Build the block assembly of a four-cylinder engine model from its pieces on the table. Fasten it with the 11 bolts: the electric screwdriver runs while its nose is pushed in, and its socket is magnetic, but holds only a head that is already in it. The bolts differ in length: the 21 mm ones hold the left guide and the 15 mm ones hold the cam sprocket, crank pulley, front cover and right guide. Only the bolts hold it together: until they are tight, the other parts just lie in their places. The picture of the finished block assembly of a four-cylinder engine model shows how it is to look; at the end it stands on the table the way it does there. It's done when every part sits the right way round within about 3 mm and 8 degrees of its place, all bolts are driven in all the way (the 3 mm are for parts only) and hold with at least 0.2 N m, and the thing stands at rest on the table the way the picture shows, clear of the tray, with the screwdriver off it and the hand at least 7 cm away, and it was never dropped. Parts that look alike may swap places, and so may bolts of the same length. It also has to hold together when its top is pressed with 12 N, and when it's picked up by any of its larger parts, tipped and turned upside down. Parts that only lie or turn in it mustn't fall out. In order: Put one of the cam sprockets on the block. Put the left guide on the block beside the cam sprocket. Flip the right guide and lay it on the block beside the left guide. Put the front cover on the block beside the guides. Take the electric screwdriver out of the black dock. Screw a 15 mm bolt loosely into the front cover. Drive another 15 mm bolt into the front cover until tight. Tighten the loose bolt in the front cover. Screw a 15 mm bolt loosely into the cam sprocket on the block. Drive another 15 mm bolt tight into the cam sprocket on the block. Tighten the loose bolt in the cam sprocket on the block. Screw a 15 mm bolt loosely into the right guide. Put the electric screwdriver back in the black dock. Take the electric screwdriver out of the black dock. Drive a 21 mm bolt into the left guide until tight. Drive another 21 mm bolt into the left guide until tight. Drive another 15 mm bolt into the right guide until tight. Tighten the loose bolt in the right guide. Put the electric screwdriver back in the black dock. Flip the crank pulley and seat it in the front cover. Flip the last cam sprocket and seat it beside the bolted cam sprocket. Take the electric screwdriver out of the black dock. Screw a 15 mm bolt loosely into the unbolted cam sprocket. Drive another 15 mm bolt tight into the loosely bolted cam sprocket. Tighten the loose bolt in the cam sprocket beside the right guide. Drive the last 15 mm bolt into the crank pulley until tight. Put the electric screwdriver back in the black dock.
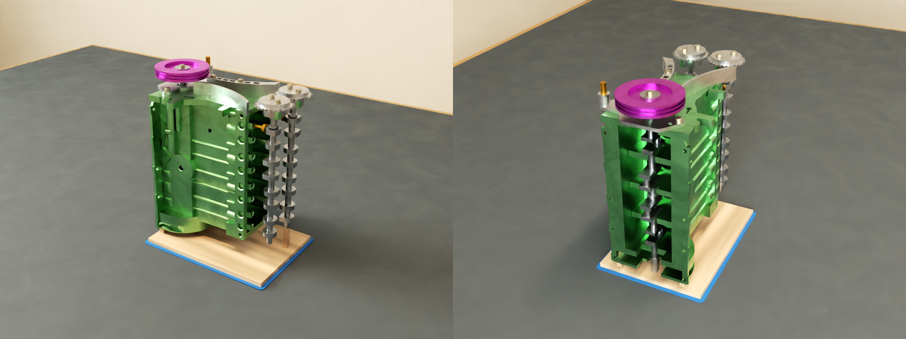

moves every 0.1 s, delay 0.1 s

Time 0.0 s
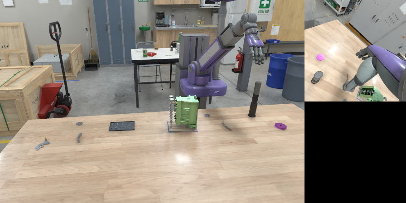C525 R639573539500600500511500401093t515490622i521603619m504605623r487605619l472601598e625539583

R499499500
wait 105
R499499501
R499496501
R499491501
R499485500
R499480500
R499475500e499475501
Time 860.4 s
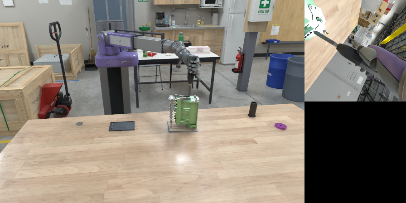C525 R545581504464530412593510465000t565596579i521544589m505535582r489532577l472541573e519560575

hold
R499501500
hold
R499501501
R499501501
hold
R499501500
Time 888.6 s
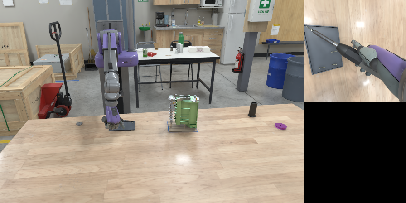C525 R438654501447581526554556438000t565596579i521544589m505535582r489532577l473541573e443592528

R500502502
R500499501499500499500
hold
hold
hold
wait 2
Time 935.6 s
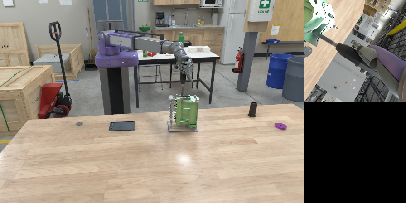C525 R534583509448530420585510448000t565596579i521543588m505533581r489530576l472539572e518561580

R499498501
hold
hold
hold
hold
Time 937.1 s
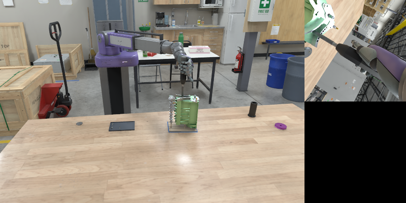C525 R534583509449530419586509449000t565596579i521543588m505533581r489530576l472539572e517562580

R499501500
hold
hold
hold
hold
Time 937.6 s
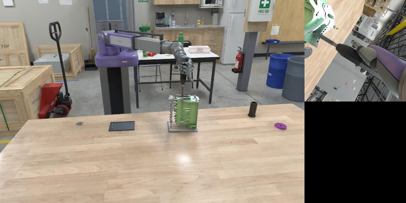C525 R534583509449530420586509449000t565596579i521543588m505533581r489530576l472539572e518562580

hold
R498500501
R498501501
hold
hold
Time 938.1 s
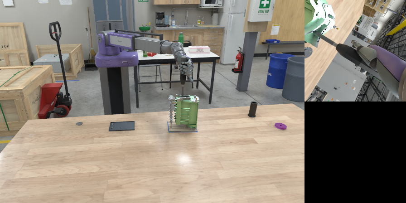C525 R534583509449531420586509449000t565596579i521543588m505533581r489530575l472539572e517562580

hold
hold
R499500501
hold
R499501501
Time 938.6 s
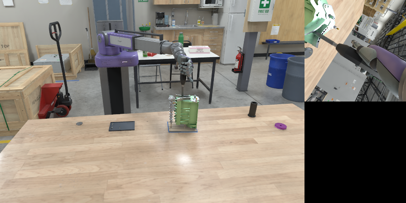C525 R534584509449530420586509449000t565596579i521543588m505533581r489530575l472539572e517562580

hold
hold
R499500500
hold
hold
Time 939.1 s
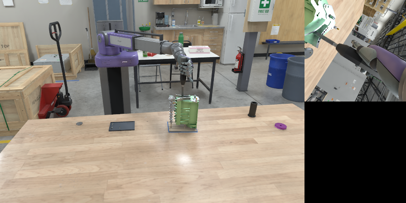C525 R534584509449530420586509449000t565596579i521543588m505533581r489530575l472539572e517562580

R499501501
hold
hold
hold
hold
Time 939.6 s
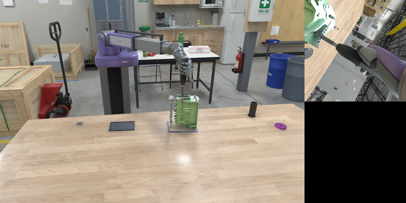C525 R534584509449530420586509449000t565596579i521543588m505533581r489530575l472539572e517562580

hold
hold
hold
hold
hold
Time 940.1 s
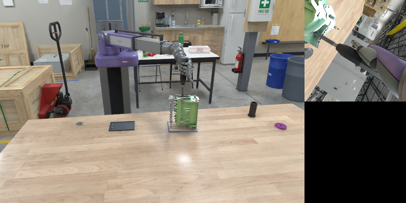C525 R534584509449530419586509449000t565596579i521543588m505533581r489530575l472539572e517562580

hold
hold
hold
hold
hold
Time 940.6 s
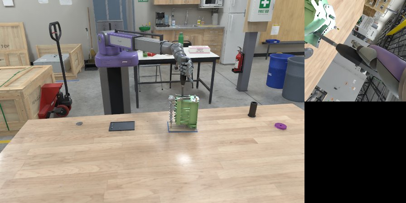C525 R534584509449530420586509449000t565596579i521543588m505533581r489530575l472539572e517562580

hold
hold
R499501500
hold
R499501501
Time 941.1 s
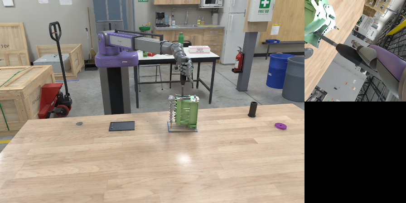C525 R534584509449530420586509449000t565596579i521543588m505533581r489530575l472539572e517563580

hold
R499501502
R499502501
hold
R499502500
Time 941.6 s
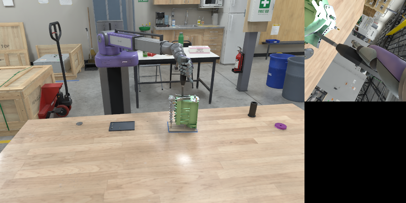C525 R534585509449530419586509449000t565596579i521543588m505533581r489530575l472539572e517563580

hold
R499502500
R499502501
R499502501
hold
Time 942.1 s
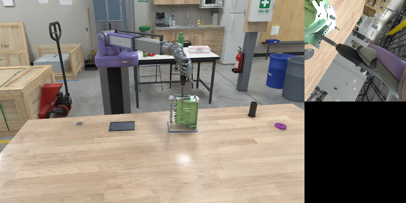C525 R534585509449531420586509449000t565596579i521543588m505533581r489530575l472539572e517563580

hold
hold
hold
hold
hold
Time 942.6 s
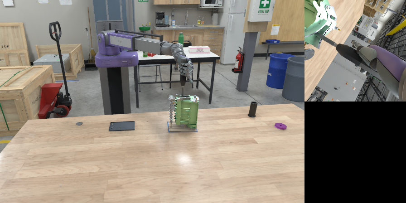C525 R534585509449531420586509449000t565596579i521543588m505533581r489530575l472539572e517563580

hold
hold
hold
hold
hold
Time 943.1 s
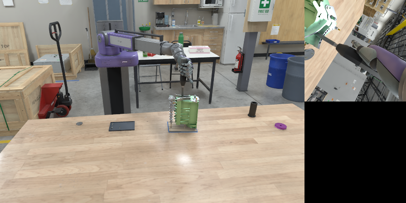C525 R534585509449530420586509449000t565596579i521543588m505533581r489530575l472539572e517563580

hold
hold
hold
hold
hold
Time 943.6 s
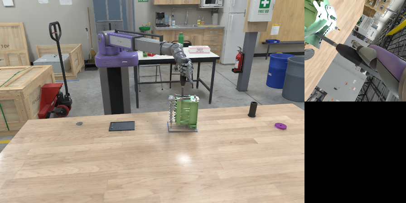C525 R534585509449530419586509449000t565596579i521543588m505533581r489530576l472539572e517563580

hold
hold
hold
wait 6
R500499501
R500496501
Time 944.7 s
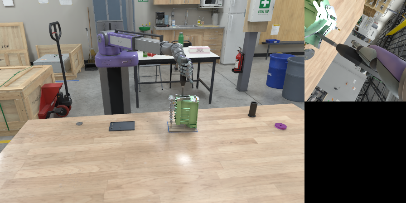C525 R534585509449530420586509449000t565596579i521543588m505533581r489530576l472539572e517563580

R499495501
R499494501
R499493501
R499491501
R498492501
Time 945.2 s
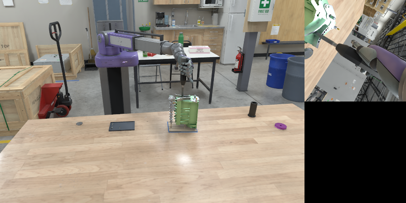C525 R534583509449530419586510449000t566596579i521543588m505533581r489530576l472539572e518562580

R498493501
R499492501
R499492501
R499493501
R498495501
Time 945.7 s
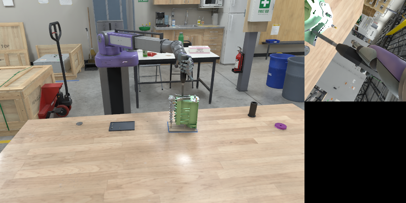C525 R534581509449530419586509449000t566596579i521543588m505533581r489530576l472539572e518560580

hold
hold
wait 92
R499494501
R499487501
R503482506502500498500
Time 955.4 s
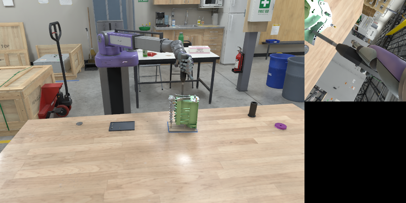C525 R534579508449530419586509449000t566596579i521543588m505533581r489530576l472539572e517558580

R511482516505500496500
R519489526508501495500
R524499535509503495500
R527510539508503496500
R528517538504503498500
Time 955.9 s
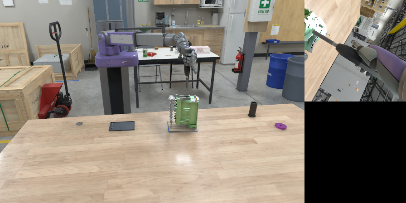C525 R541575517450539423585509449000t565596579i521543588m505533581r489530576l472539572e523551586

R528522537500502500500
R528526536497501502500
R525526535495499504500
R520526533494497505500
R513520526495497505500
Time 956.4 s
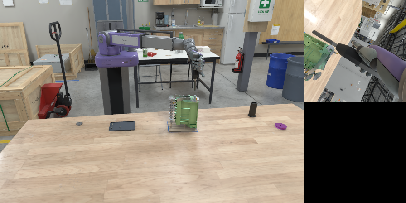C525 R556588537447536423584510447000t565596579i521543588m505533581r489530576l472539572e538565605

R506510515
hold
hold
hold
hold
hold
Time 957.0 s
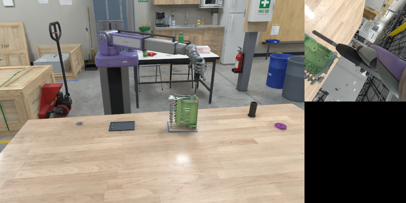C525 R559593542448531421585511449000t565596579i521543588m505533581r489530576l472539572e539569609

hold
B501503500
B505510500
B510519500
B515529500
B519537499
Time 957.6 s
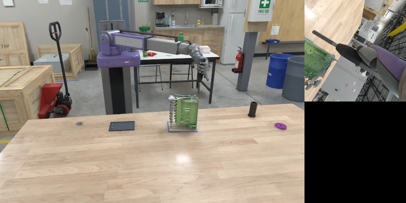C525 R567592539448531421585511449000t566596579i521543588m505533581r489530576l472539572e548569605

B522544499
B525550499
B528555499
B529557500
B529558500
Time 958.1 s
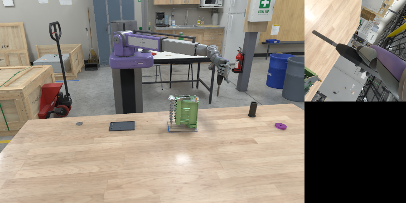C525 R596593528448531421585511448000t566596579i521543588m505533581r489530576l472539572e577569594

B530559499
B528556499
B526553499
B523547499
B521540500
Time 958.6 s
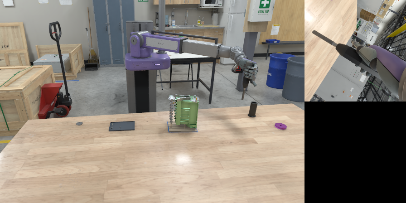C525 R627593516447531421585511448000t565596579i521543588m505533581r489530576l472539572e608569582

B516531500
B511523499
B507513499
hold
hold
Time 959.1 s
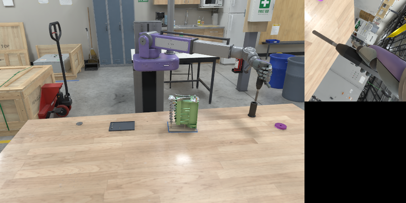C525 R637593511447531421585511448000t565596579i521543588m505533581r489530576l472539572e618568578

hold
hold
hold
hold
hold
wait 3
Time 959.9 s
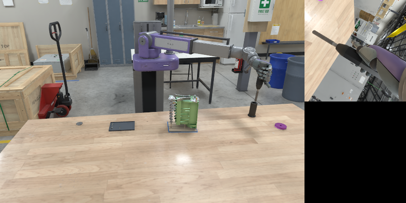C525 R637593511447531421585511448000t565596579i521543588m505533581r489530576l472539572e618569578

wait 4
R499496502
R500492504
R503491511
R508496521
R514502530500499499500
R519507537499499499500
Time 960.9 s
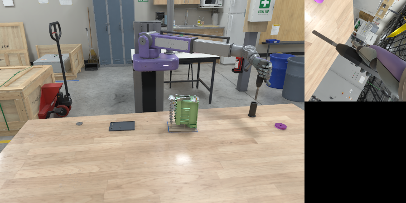C525 R639591515447531421585511448000t565596579i521543588m505533581r489530576l472539572e620567581

R520508540
R519508540
R517507538500500500500
R515507534
R511508526500500499500
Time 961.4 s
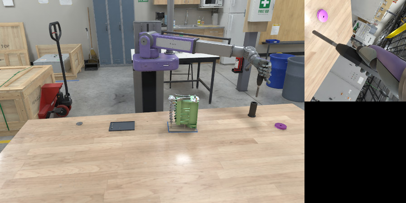C525 R649595535448530420585510449000t566596579i521543588m505533581r489530576l472539572e629572600

R505513514500500499500
R501513504
R499508500
hold
hold
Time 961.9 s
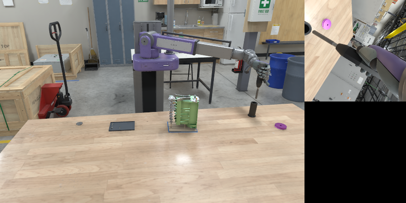C525 R652601540449530420585509449000t566596579i521543588m505533581r489530576l472539572e630577603

hold
hold
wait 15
R498503499
R496512496
R494522495
